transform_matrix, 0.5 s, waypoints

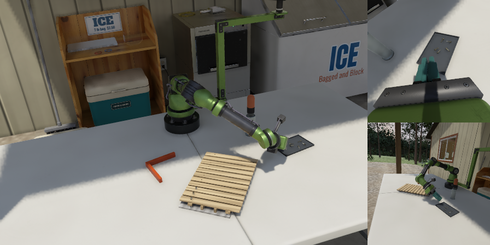R 377 308 808, -57 60 -56, 73 69 -1, 6. Camera 1477 -346 1622, -85 20 -49, 27 96 -8
matrix: -0.378 0.727 -0.573 0.377 0.414 0.686 0.598 0.308 0.828 -0.011 -0.561 0.808; gripper: 0.006

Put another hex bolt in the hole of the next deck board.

matrix: -0.214 0.960 -0.180 0.412 0.757 0.280 0.590 0.177 0.617 -0.009 -0.787 0.834; gripper: 0.000
